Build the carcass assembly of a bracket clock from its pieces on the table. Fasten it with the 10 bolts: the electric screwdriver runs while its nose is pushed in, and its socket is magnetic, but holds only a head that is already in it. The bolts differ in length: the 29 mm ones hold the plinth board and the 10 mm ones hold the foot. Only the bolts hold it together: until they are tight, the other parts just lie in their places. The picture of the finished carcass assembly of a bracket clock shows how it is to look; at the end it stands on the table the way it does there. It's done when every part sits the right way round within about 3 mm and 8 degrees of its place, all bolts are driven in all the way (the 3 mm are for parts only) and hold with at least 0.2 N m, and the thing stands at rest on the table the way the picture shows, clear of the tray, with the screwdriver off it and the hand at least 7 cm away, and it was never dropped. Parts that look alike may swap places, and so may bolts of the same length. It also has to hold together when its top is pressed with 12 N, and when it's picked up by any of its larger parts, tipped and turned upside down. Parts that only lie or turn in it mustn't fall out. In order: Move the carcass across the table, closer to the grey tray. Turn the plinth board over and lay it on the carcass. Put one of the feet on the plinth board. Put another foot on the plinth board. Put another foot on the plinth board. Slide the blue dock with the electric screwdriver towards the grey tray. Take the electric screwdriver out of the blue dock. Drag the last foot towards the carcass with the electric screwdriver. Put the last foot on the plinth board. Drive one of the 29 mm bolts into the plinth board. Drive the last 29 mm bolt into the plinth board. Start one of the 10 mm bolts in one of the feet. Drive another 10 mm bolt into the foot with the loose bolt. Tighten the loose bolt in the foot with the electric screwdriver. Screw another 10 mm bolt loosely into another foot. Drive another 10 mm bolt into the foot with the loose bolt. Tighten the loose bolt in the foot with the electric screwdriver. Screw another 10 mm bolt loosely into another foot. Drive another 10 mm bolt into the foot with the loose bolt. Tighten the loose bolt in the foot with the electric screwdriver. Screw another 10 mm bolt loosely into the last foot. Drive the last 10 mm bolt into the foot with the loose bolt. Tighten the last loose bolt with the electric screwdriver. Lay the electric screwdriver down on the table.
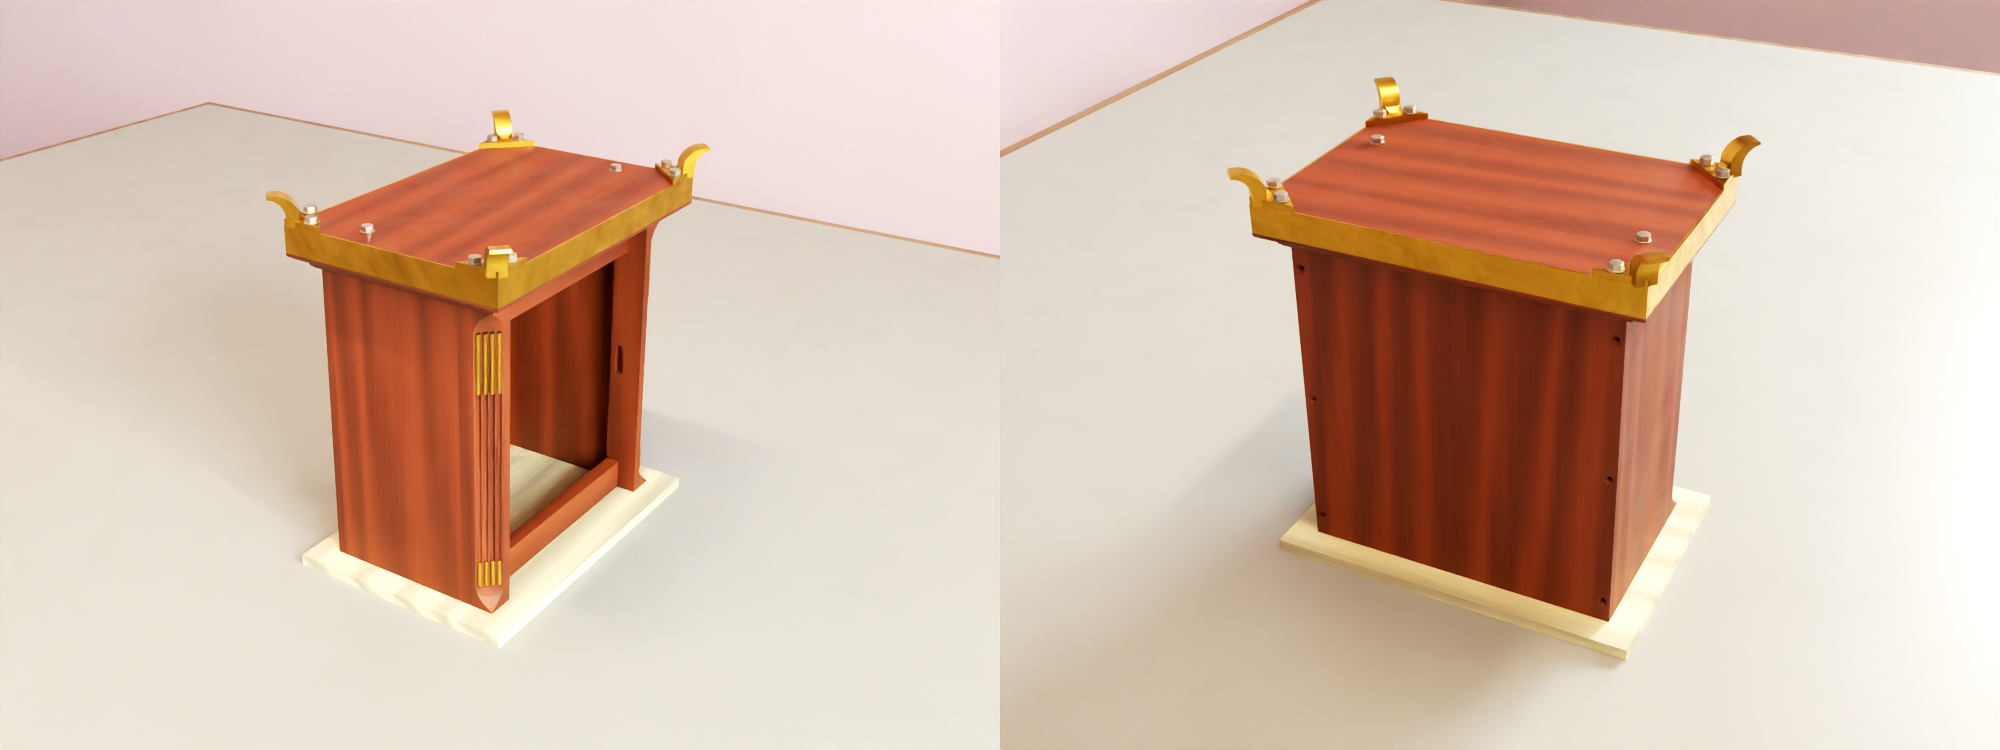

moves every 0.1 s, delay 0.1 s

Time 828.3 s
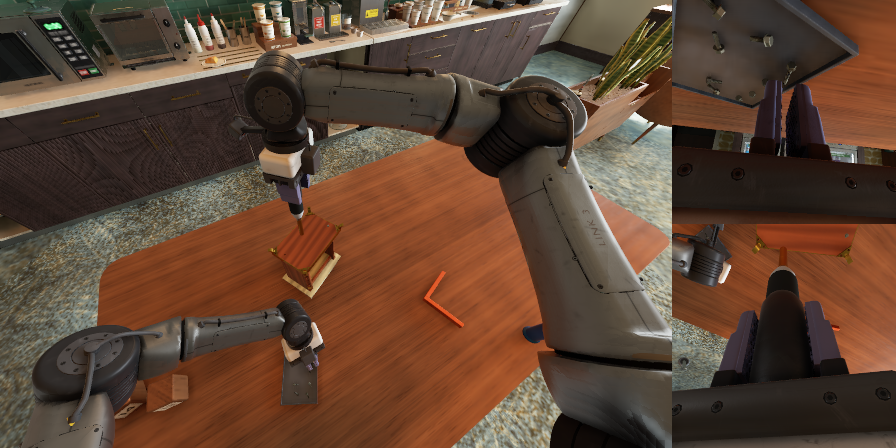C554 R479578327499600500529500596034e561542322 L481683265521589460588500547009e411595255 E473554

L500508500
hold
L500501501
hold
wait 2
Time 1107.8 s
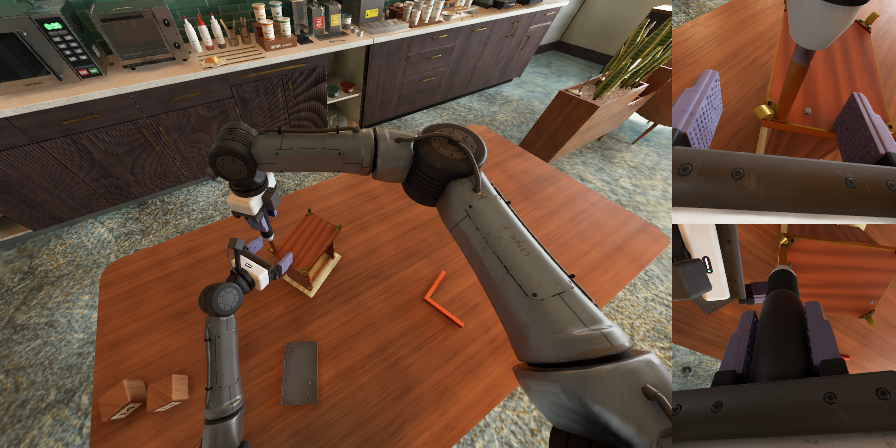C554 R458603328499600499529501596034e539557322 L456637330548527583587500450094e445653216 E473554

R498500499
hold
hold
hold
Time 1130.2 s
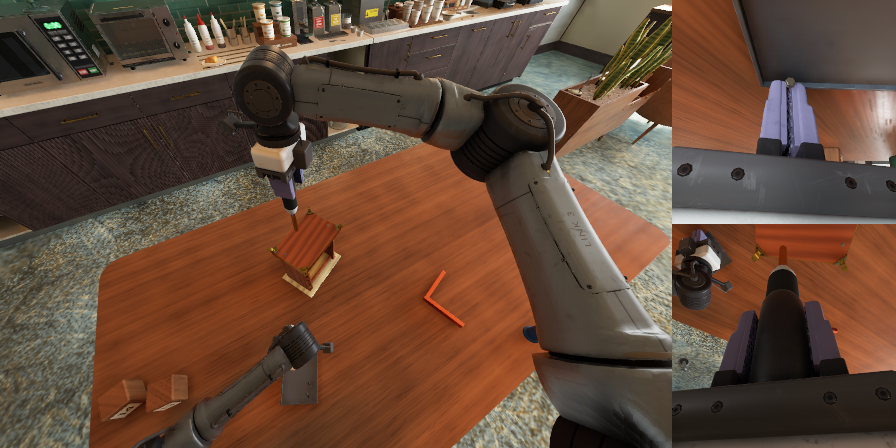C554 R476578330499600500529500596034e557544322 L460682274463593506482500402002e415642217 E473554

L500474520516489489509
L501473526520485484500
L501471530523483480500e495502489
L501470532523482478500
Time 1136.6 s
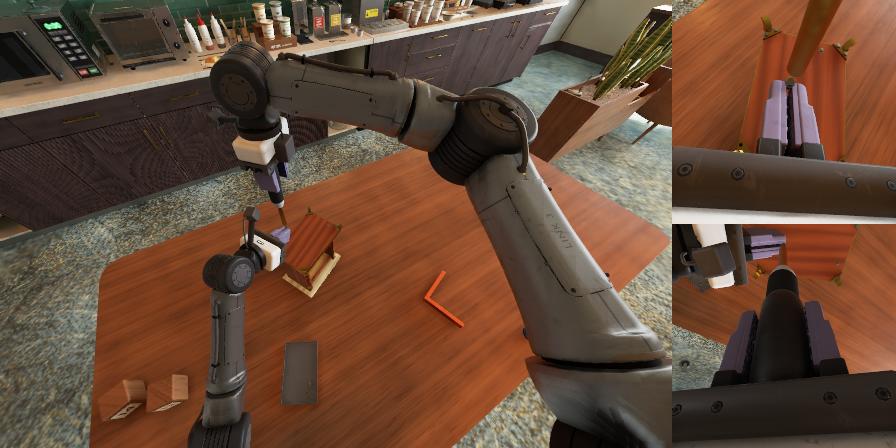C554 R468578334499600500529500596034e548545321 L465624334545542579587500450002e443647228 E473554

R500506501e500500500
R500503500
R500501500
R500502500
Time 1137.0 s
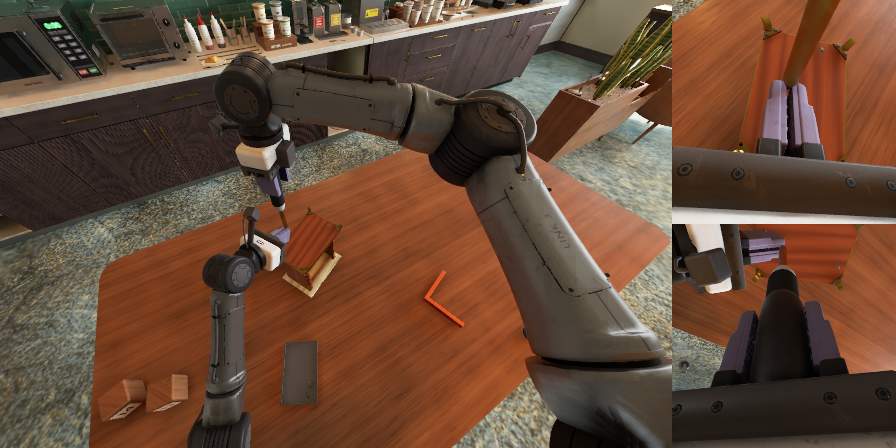C554 R468581335499600500529500596034e548546321 L465624334545542579587500450002e443647228 E473554

R499502500
R499503500
R500503500 L500498500
R500503500 L500498501504500498500
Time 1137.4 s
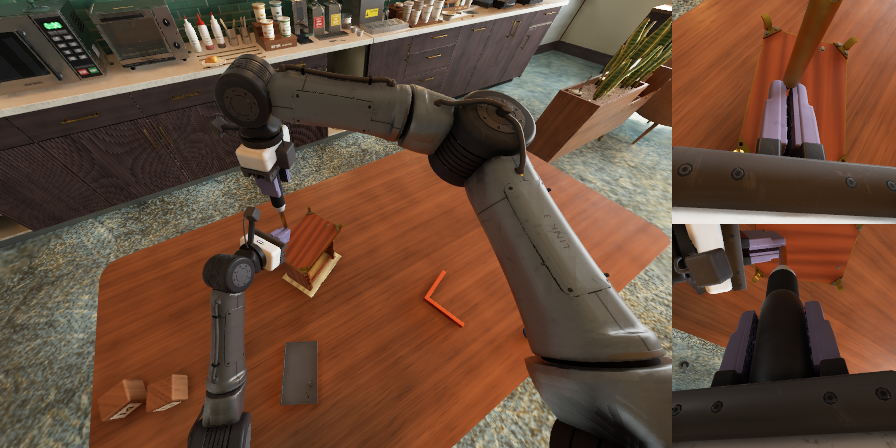C554 R468582334499600500529500596034e548546321 L465624334545542579587500450003e443647228 E473554

R500503500 L501497502508500495500
R500504500 L501498502511500494500
R500505500 L501498501512500493509
R499505500 L501498502513499493500
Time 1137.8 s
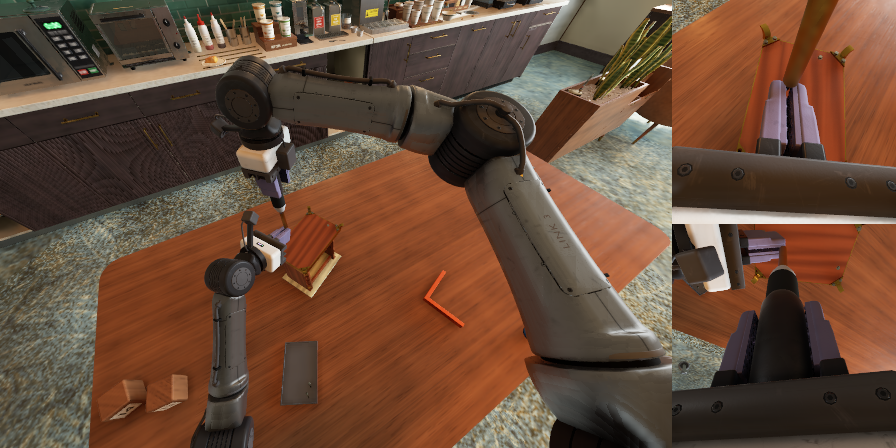C554 R468582335499600500529500596034e548546322 L465624335547533582587500450003e445648225 E473554

R499505500 L501498502513499493500
L502498502512500494500
R500503500 L501498502512501494500
L501497502509500495500
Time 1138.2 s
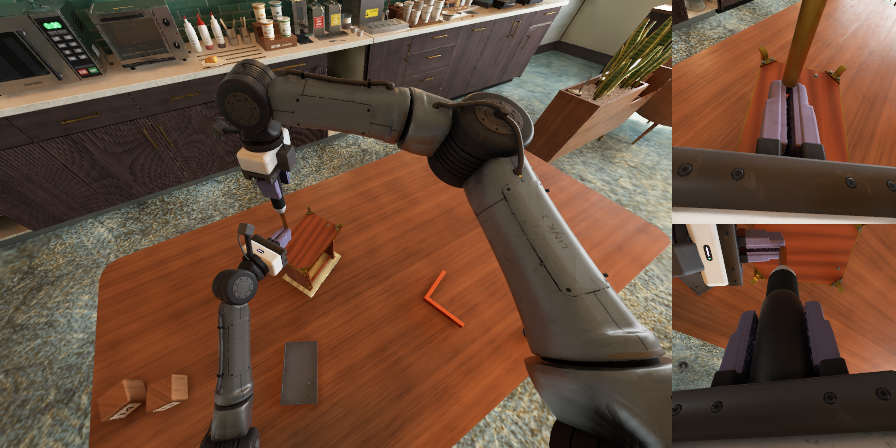C554 R468583335500600501529500596034e548547322 L466624335549514586587500451003e448651221 E473554

hold
hold
L500498501501500500500
R499501500
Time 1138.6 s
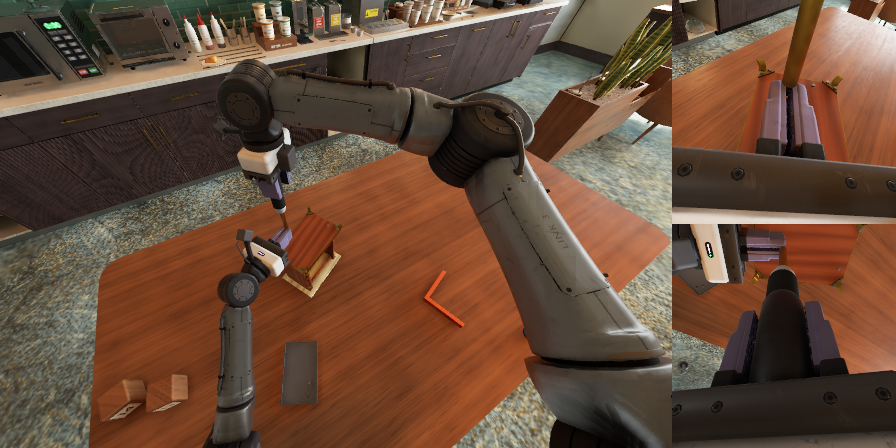C554 R468583335499600500529500596034e548547322 L466624336550506587587500450003e448652220 E473554

R500498500
R500498500
R500499500 L500499500
hold
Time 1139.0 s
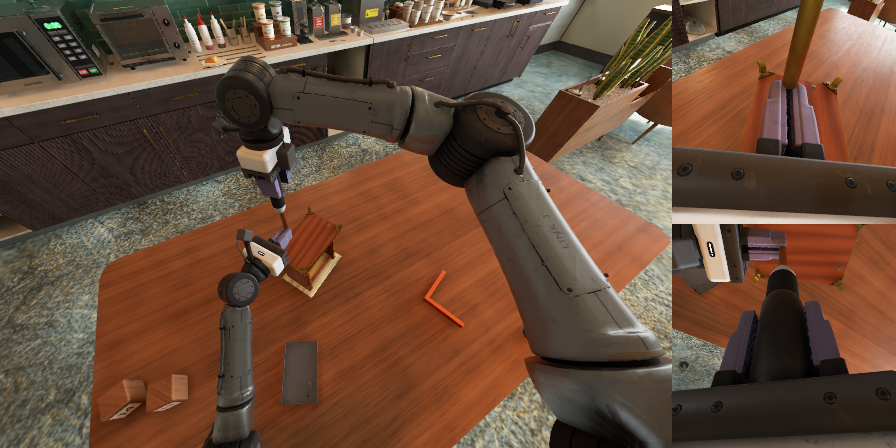C554 R468582334499600500529500596034e548546322 L466624336550505587587500450003e448652220 E473554

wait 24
L500500500500500500517
hold
hold
hold
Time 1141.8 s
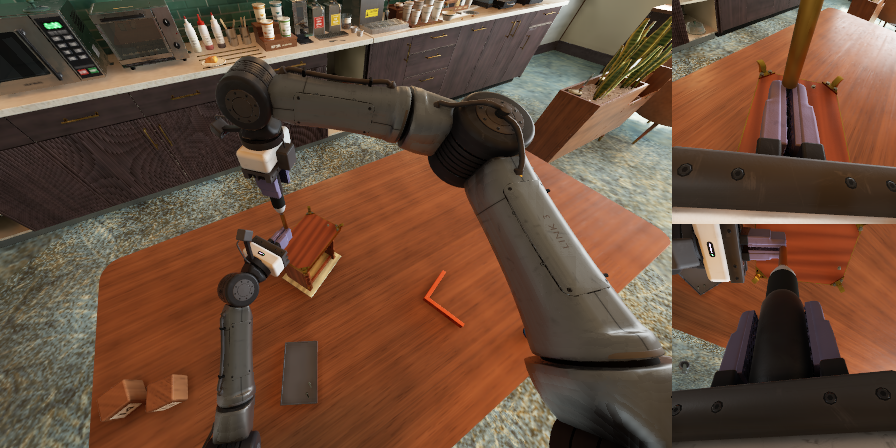C554 R468582334499600500529500596034e548546322 L466624336549505587587500450003e448652220 E473554

hold
hold
R499499500 L498499497500500500540
R497500500 L492498488500500500540
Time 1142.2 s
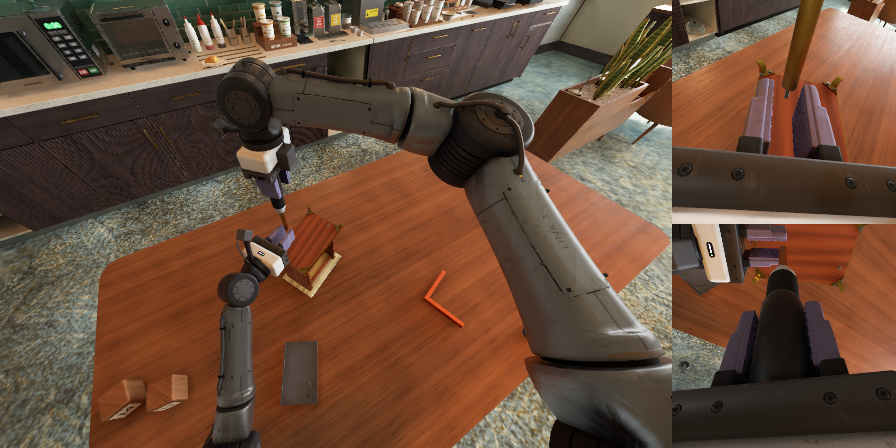C554 R468583334499600500529500596034e548547322 L466624336549505587587500450020e448652220 E473554

R492504498 L486498483496500502540
R484514496 L480500487487501507540
R478522495 L479507494484501509540e475492505
R476525495 L482521499488500507539
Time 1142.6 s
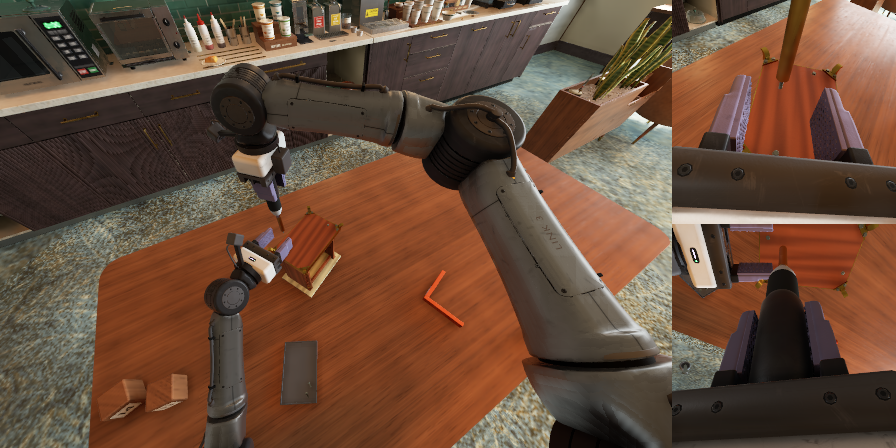C554 R465585334499600500529500596034e545548322 L461623330550514586587500450055e444652218 E473554

R480524495 L490531499494500503500
R490522496 L497527498498500501500
R497516499 L500517499
L500511501
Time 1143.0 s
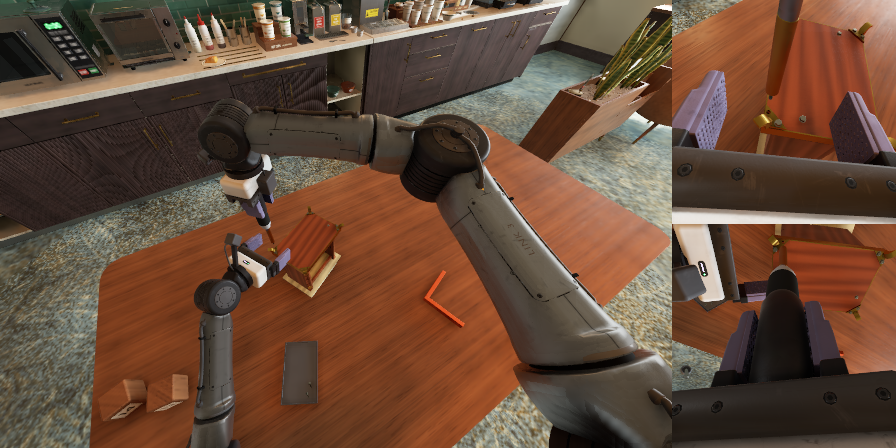C554 R457596332499600500529500596034e538554321 L456633330548527583587500450091e439652216 E473554

L500508501
R500498500
hold
hold
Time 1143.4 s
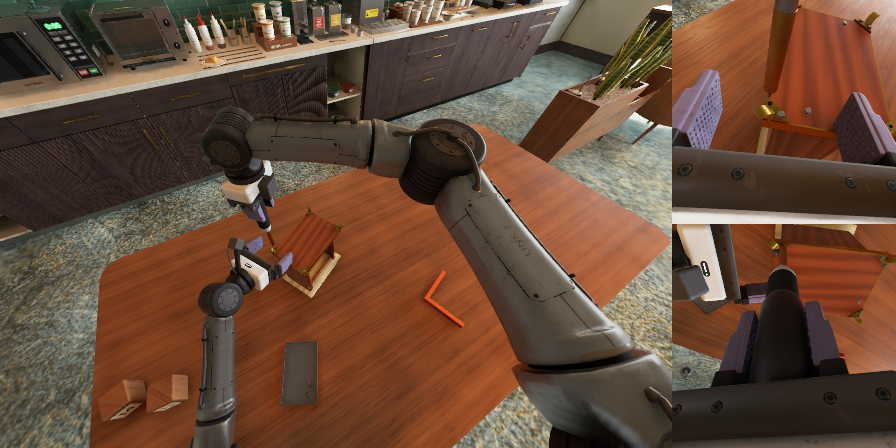C554 R456598332499600500529500596034e538555321 L456637330548526584587500450094e440653215 E473554

hold
hold
hold
hold
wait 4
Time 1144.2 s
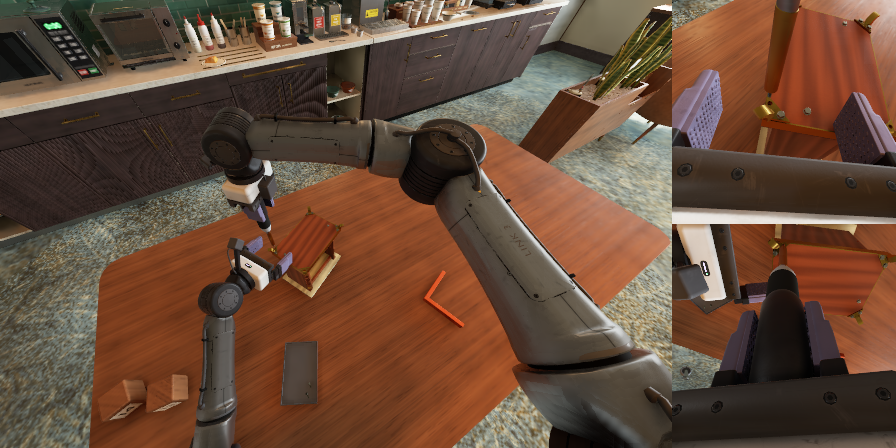C554 R457598332499600500529500596034e538555321 L456637330548526584587500450094e440653215 E473554

hold
hold
hold
hold
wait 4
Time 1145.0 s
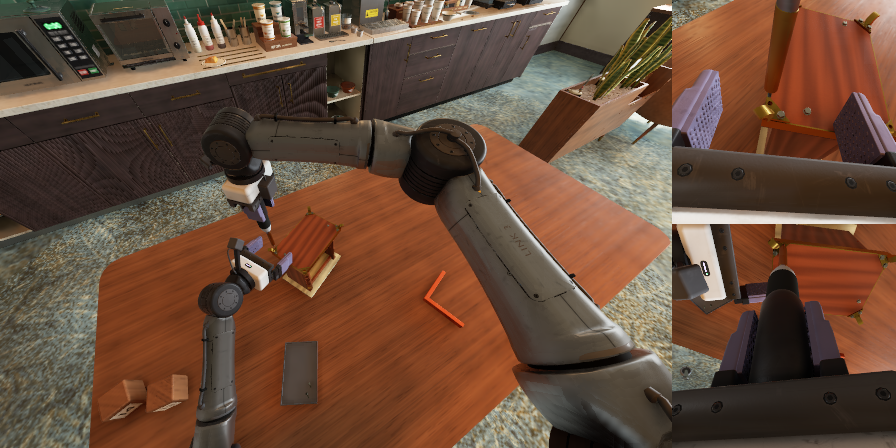C554 R457598332499600500529500596034e538555321 L456637330548526584587500450094e440653215 E473554

hold
hold
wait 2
R500500500
R500504500
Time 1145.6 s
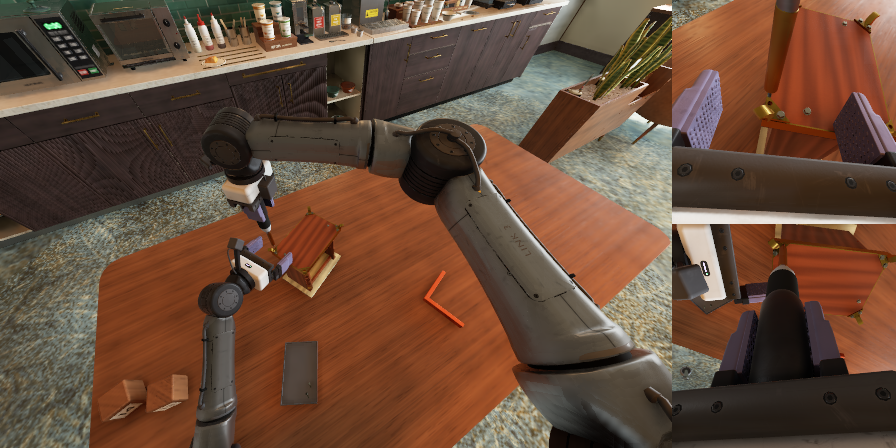C554 R457598332499600500529500596034e538555321 L456637330548526584587500450094e440653215 E473554

R501508500e501501500
R501507500 Le498499500
R501504500
R500502500
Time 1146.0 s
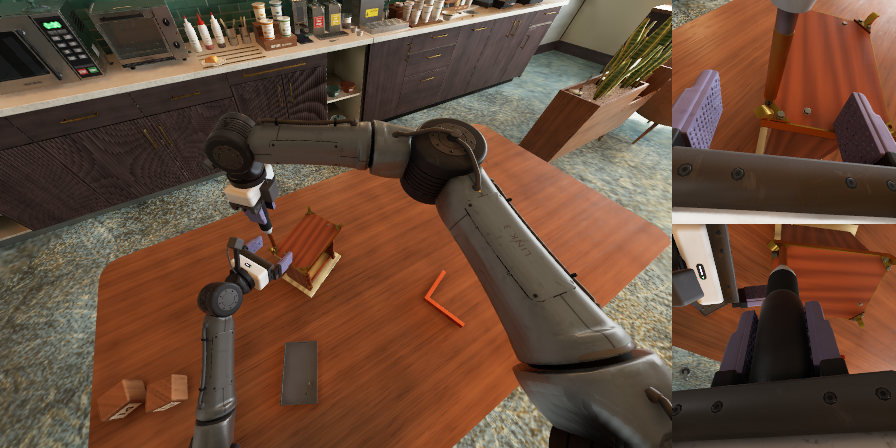C554 R457601332499600500529500596034e538555321 L456637330548526583587500450094e440653215 E473554

R500504500
R500502500
R500502500
hold
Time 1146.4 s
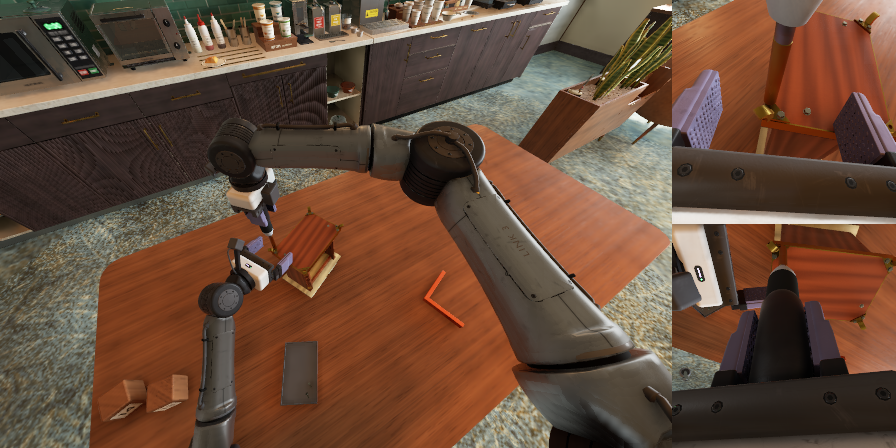C554 R457603332499600500529500596034e538556321 L456637330548526584587500450094e439653215 E473554

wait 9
R500501500
R500503500
R500504500
R500505500
R500505499
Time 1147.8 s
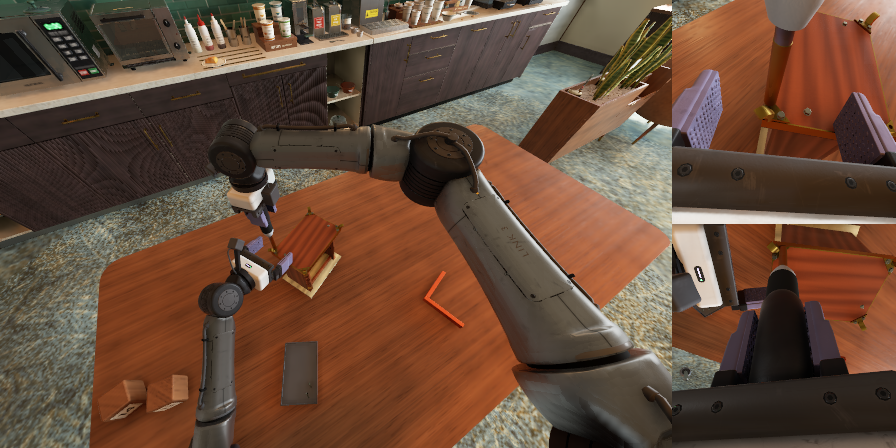C554 R457603332499600500529501596034e538556321 L456637330548526584587500450094e439653214 E473554

R500505499
hold
hold
R500504500
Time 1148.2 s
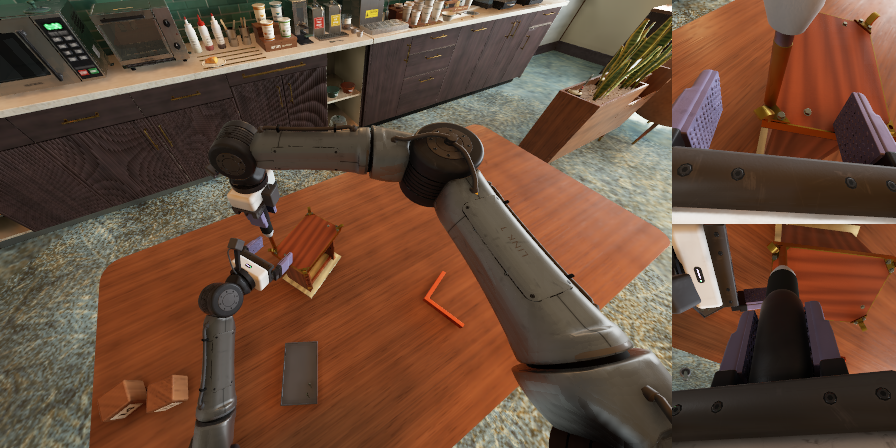C554 R457603331499600500529500596034e538557321 L456637330548526584587500450094e439653214 E473554

hold
hold
hold
R500505500
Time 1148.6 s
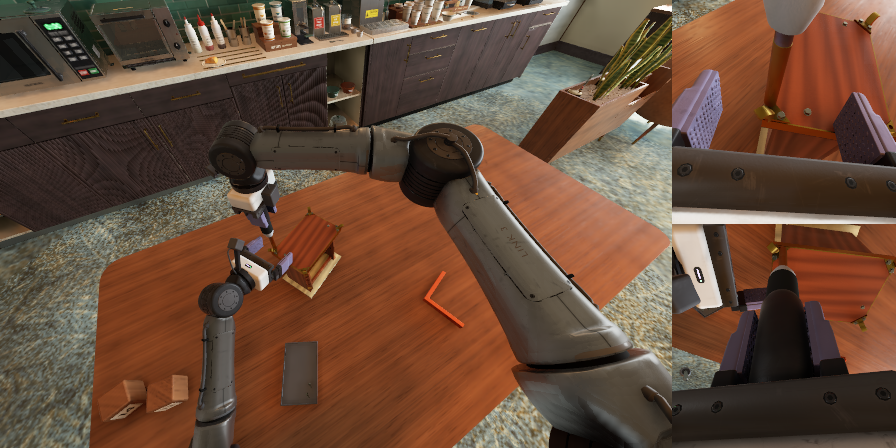C554 R457604332499600500529501596034e538557321 L456637330548526584587500450094e439653214 E473554

hold
hold
hold
hold
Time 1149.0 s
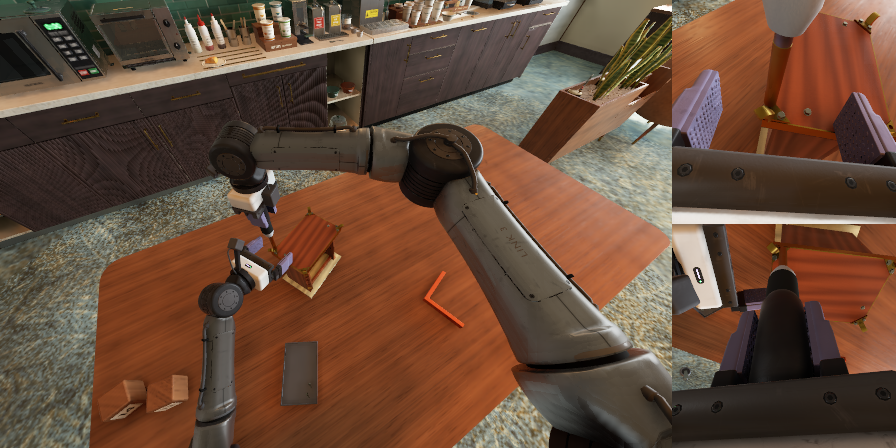C554 R457604332499600500529501596034e538557321 L456637330548526584587500450094e439653214 E473554

hold
hold
R500505499
hold
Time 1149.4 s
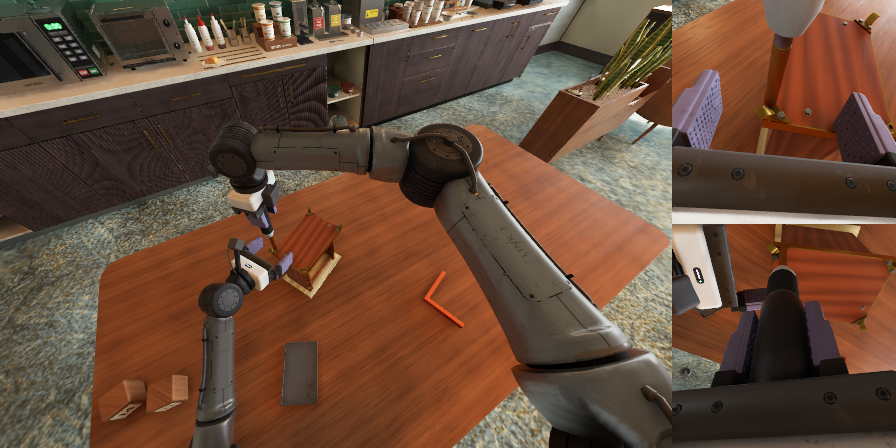C554 R457604332499600500529501596034e538557321 L456637330548526584587500450094e439653214 E473554

hold
hold
hold
hold
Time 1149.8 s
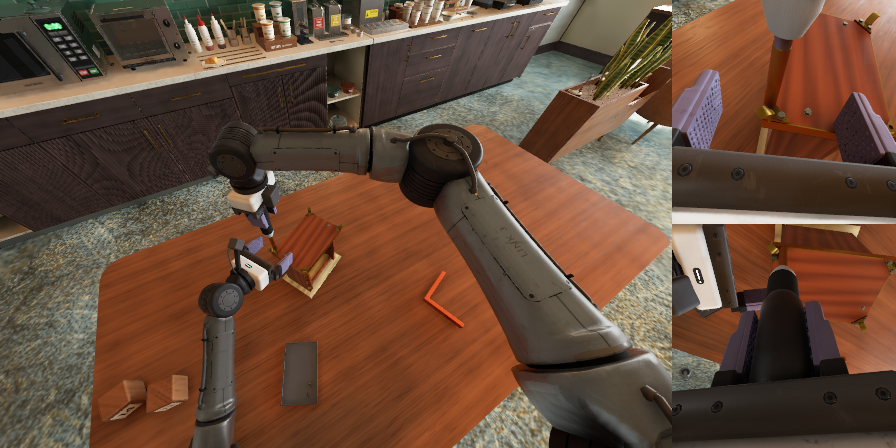C554 R457604331499600500529500596034e538557321 L456637330548526584587500450094e439653214 E473554

hold
R500505500
hold
hold
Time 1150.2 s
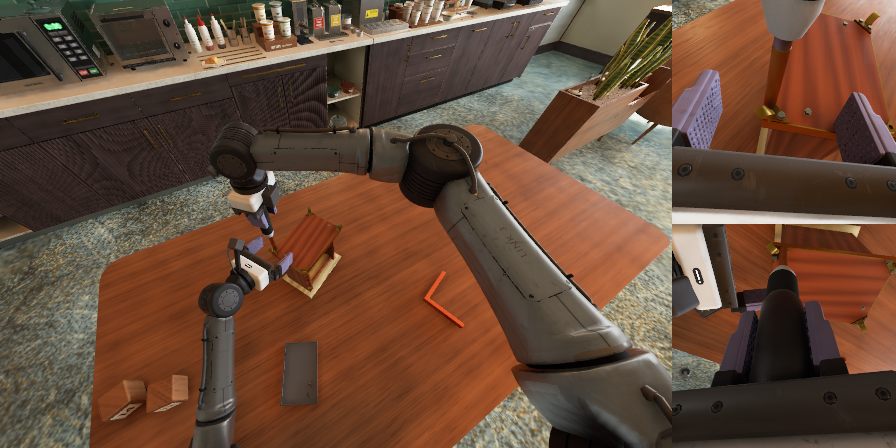C554 R457604332499600500529501596034e538557321 L456637330548526584587500450094e439653214 E473554

hold
hold
hold
hold
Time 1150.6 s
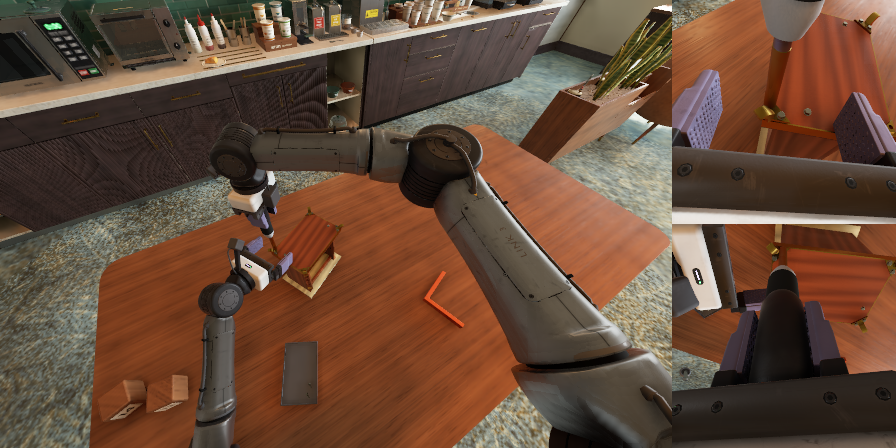C554 R457604332499600500529501596034e538557321 L456637330548526584587500450094e439653214 E473554

hold
hold
R500505500
hold
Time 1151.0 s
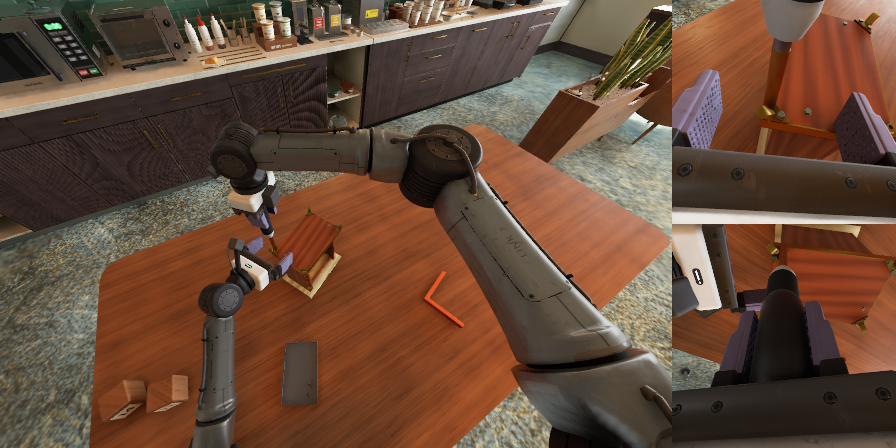C554 R457604332499600500529501596034e538557321 L456637330548526584587500450094e439653214 E473554

hold
hold
hold
hold
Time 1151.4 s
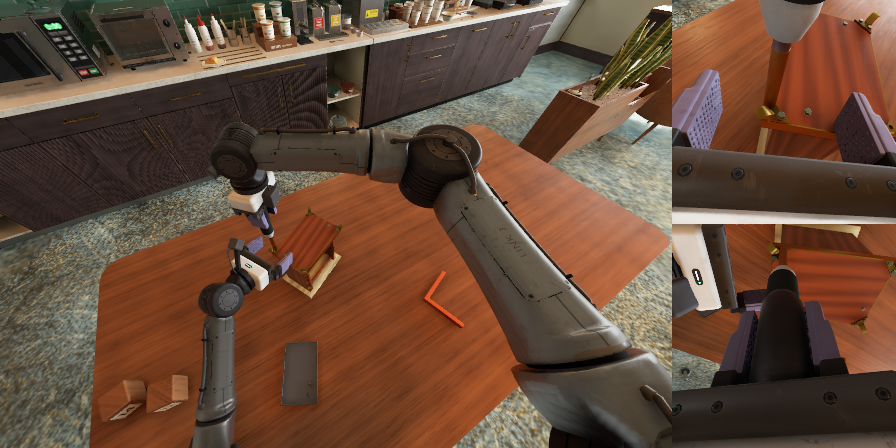C554 R457605332499600500529501596034e538557321 L456637330548526584587500450094e439653214 E473554

hold
hold
hold
hold
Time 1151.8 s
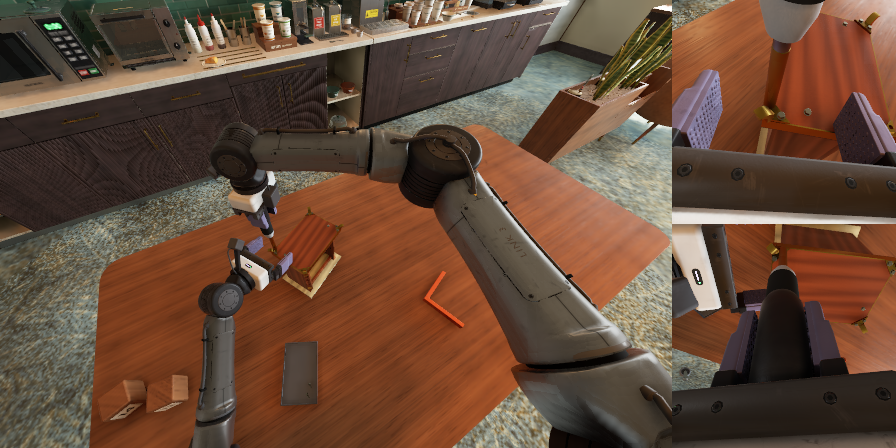C554 R457605332499600500529501596034e538557321 L456637330548526584587500450094e439653214 E473554

hold
hold
R500504499
R500501499
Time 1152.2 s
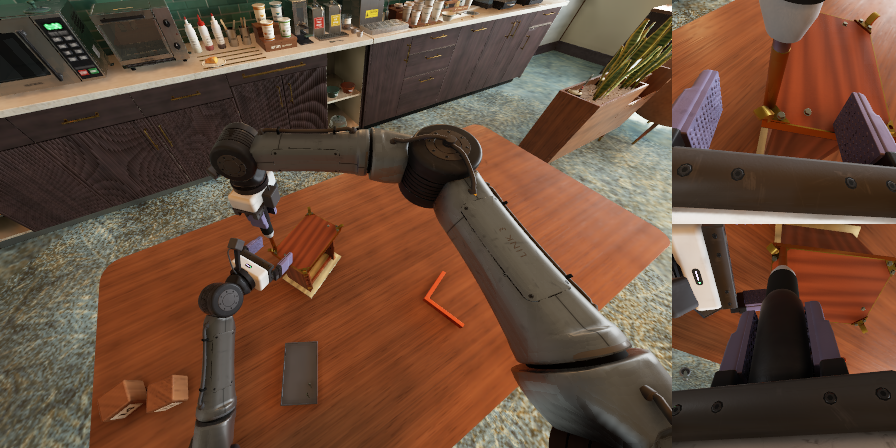C554 R457605332499600500529501596034e538557321 L456637330548526584587500450094e439653214 E473554

R500498500
R500495500
R500493500
R500490498
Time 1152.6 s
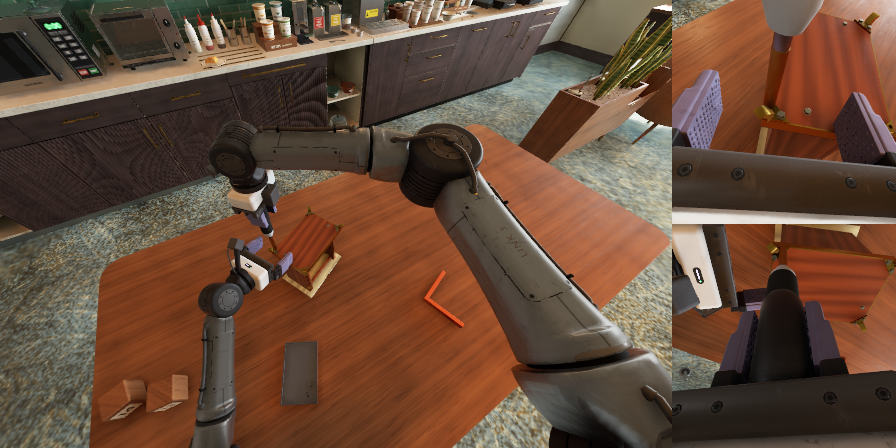C554 R457604332499600500529500596034e538557321 L456637330548526584587500450094e439653215 E473554

R501487496
R502493492
R502497489
R501499492
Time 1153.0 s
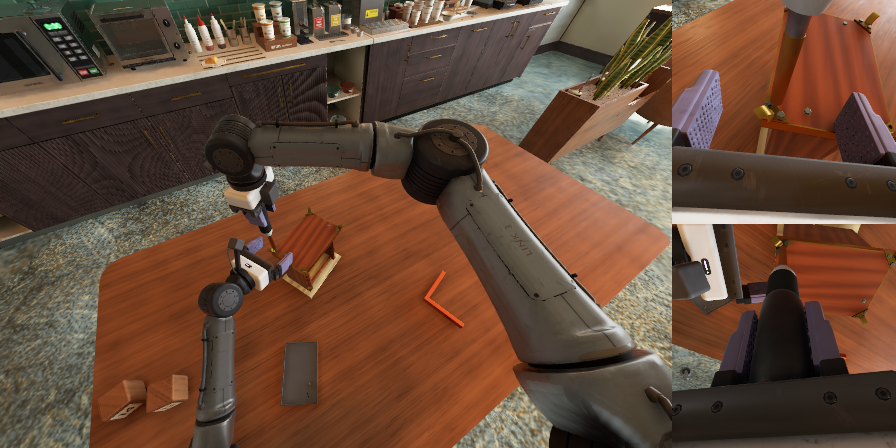C554 R457600329499600500529500596034e539555321 L456637330548526584587500450094e439653215 E473554

hold
R500499500
hold
hold
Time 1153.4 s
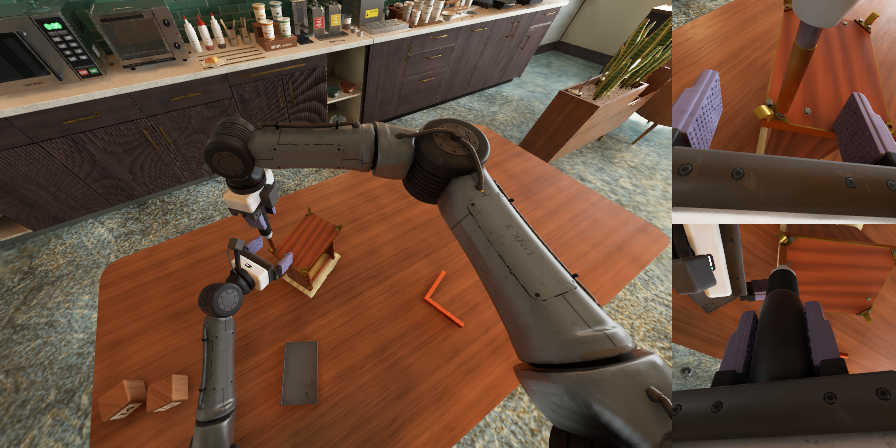C554 R457600328499600500529500596034e539555321 L456637330548526584587500450094e439653215 E473554

hold
hold
hold
hold
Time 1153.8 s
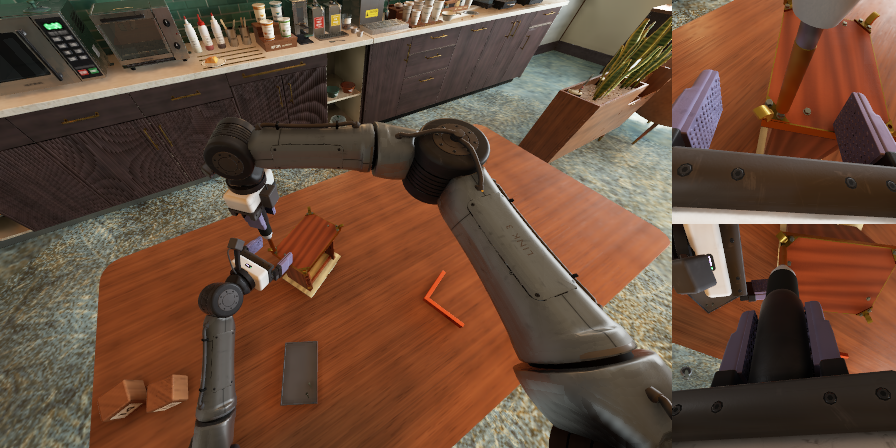C554 R457600328499600500529500596034e539555321 L456637330548526584587500450094e439653215 E473554

hold
hold
hold
hold
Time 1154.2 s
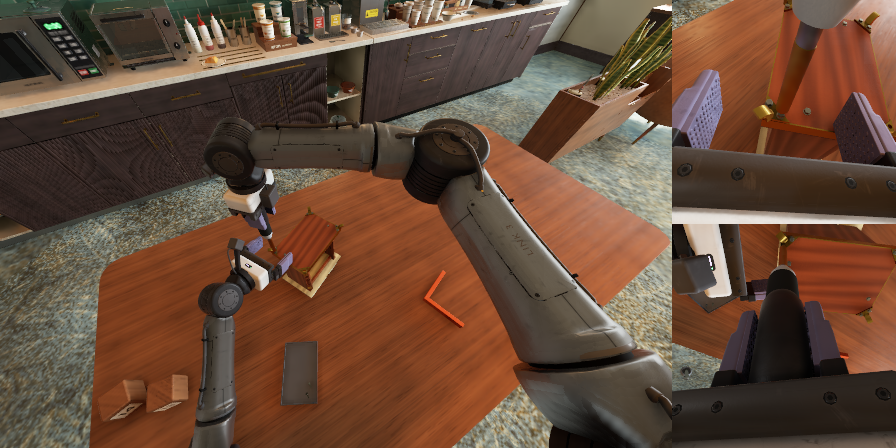C554 R457600328499600500529500596034e539555321 L456637330548526584587500450094e439653215 E473554

hold
hold
hold
hold
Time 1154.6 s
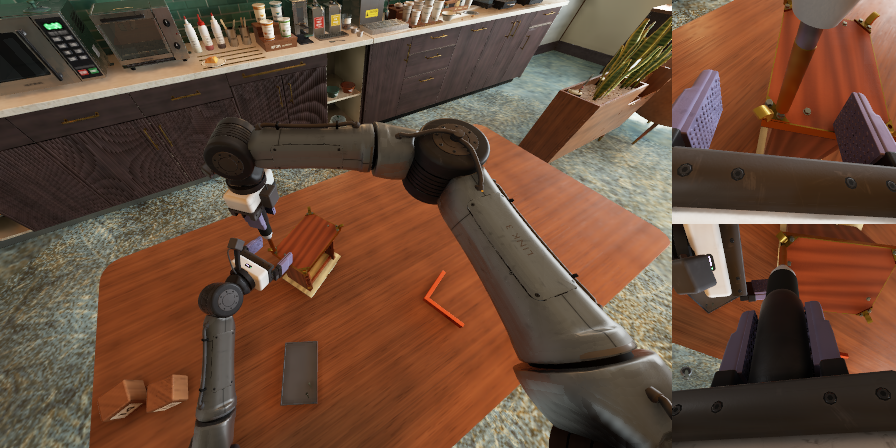C554 R457600328499600500529500596034e539555321 L456637330548526584587500450094e439653215 E473554

hold
hold
R500501500
R500504500
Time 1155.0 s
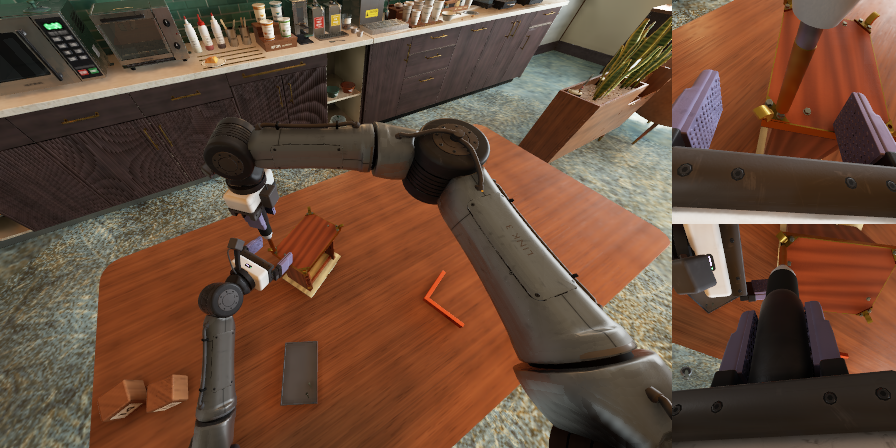C554 R457600328499600500529500596034e539555321 L456637330548526584587500450094e439653215 E473554

R501505500
R501503500
R500502500
R500502500
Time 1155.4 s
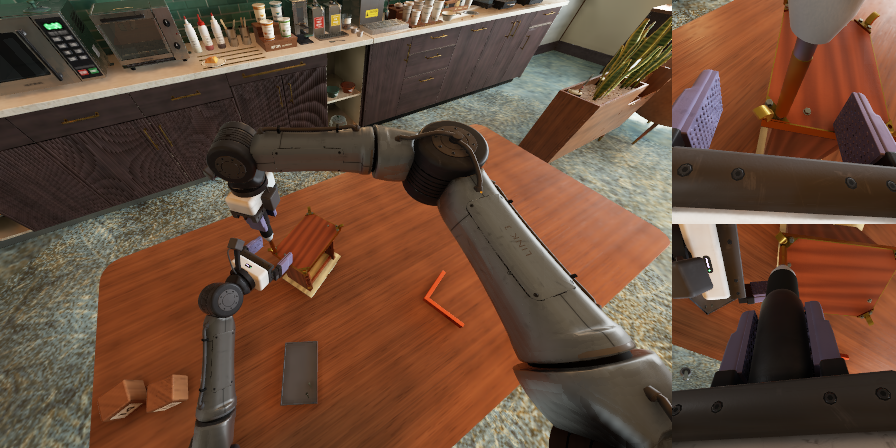C554 R458602328499600500529500596034e539556321 L456637330548526584587500450094e439653215 E473554

hold
hold
hold
hold
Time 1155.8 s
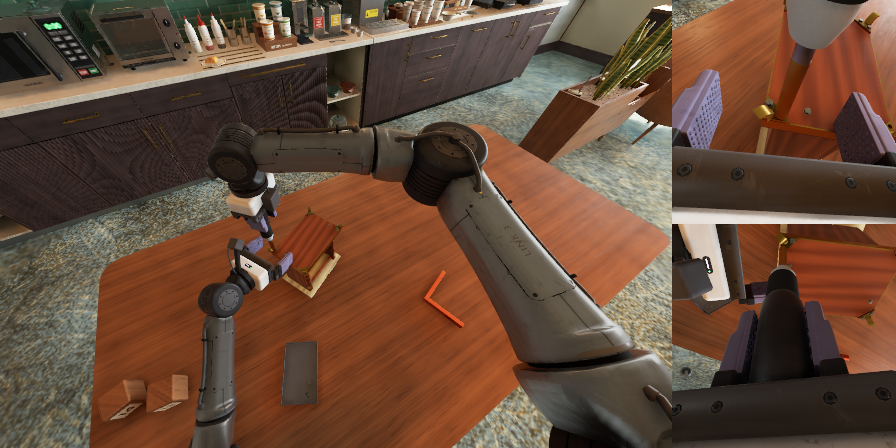C554 R458603328499600500529501596034e539557322 L456637330548526584587500450094e439653215 E473554

hold
hold
hold
hold
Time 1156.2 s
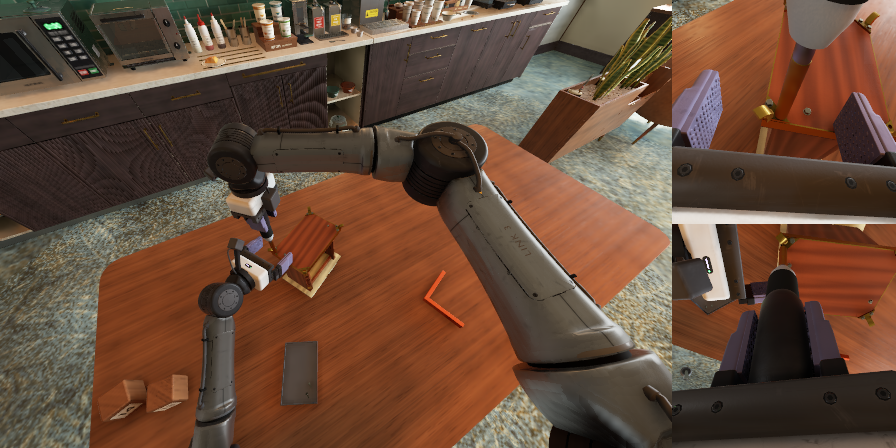C554 R458603328499600500529501596034e540557321 L456637330548526584587500450094e439653215 E473554

hold
hold
R500501500
R500502500
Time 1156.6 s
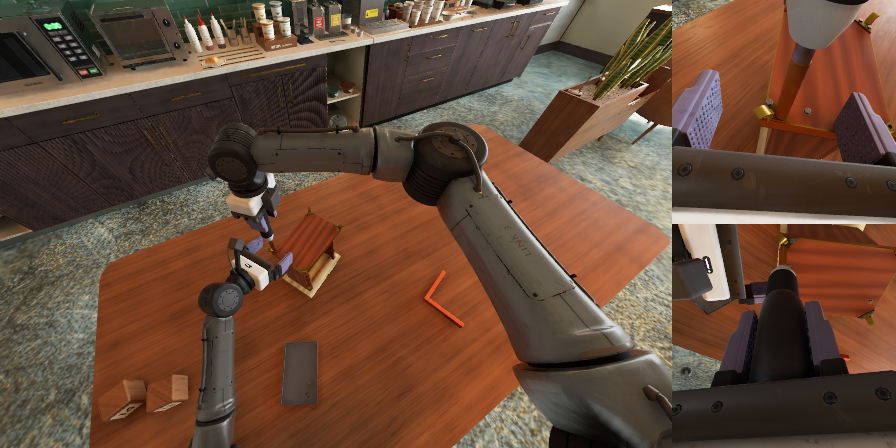C554 R458603328499600500529501596034e540557321 L456637330548526584587500450094e439653215 E473554

R500503500
R500502500
R500504500
R500505500
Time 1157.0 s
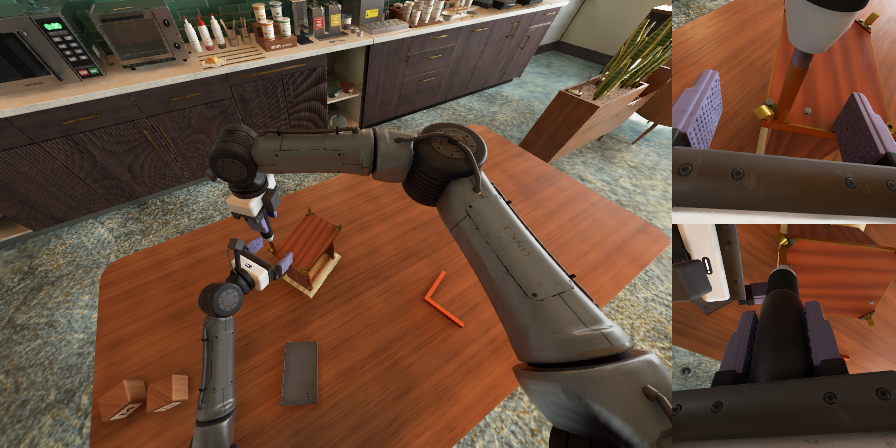C554 R458603328499600500529501596034e539557321 L456637330548526584587500450094e439653214 E473554

R500505500
hold
R500504499
hold
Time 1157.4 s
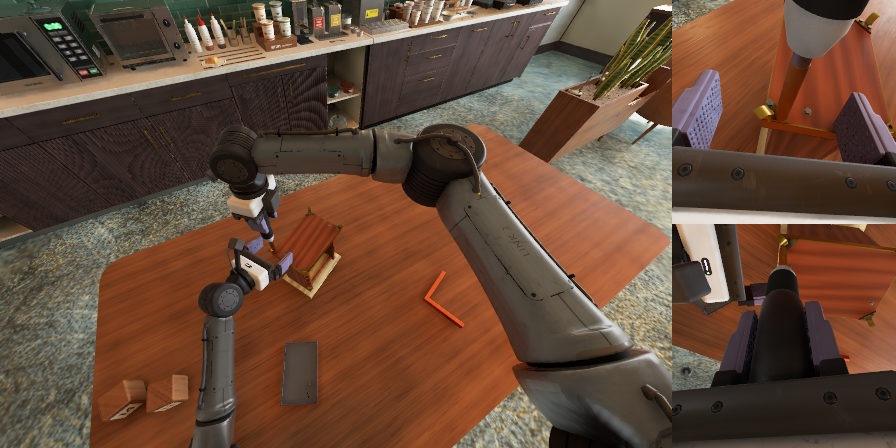C554 R458604328499600500529501596034e539557322 L456637330548526584587500450094e439653214 E473554

hold
R500504500
hold
hold
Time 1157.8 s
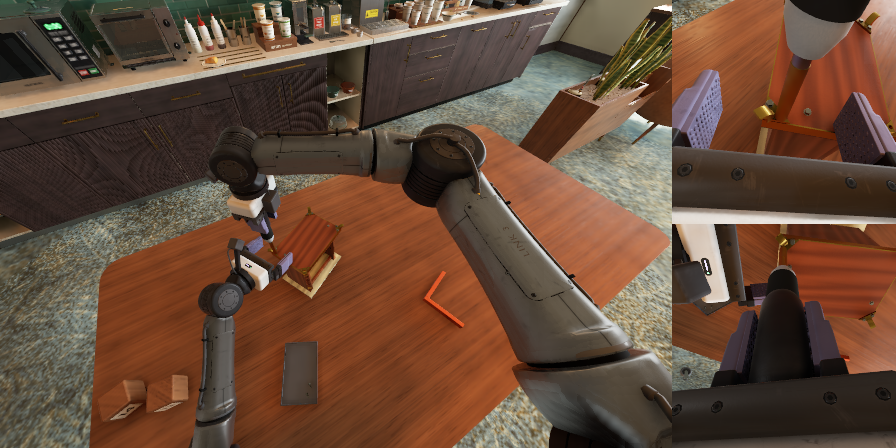C554 R458604328499600500529501596034e539557321 L456637330548526584587500450094e439653214 E473554

hold
R500504500
hold
R500504499
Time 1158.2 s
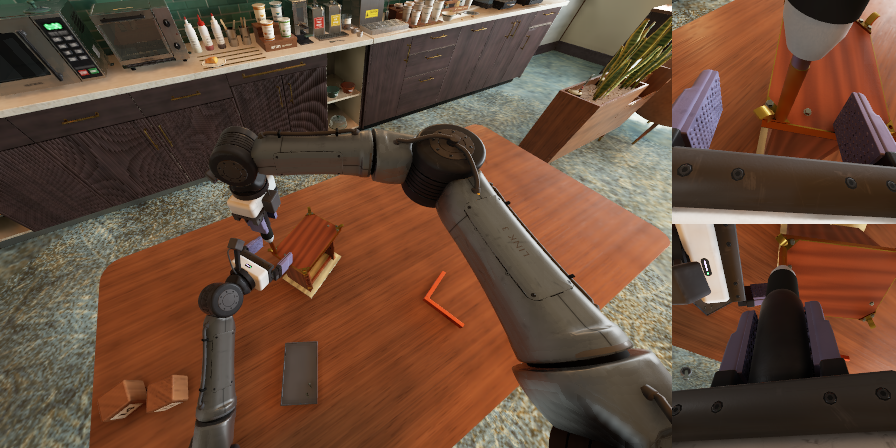C554 R458604328499600500529501596034e539558322 L456637330548526584587500450094e439653214 E473554

R500504499
hold
R500504500
hold
